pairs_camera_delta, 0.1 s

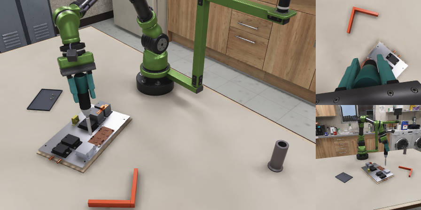R -216 -27 911, 15 94 30, -91 25 -32, 38. Camera 757, 0 -81 -59

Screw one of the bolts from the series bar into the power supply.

position x=-4 y=+29 z=-18 rotation rx=+0.0 ry=-1.1 rz=-0.2 grip=-38
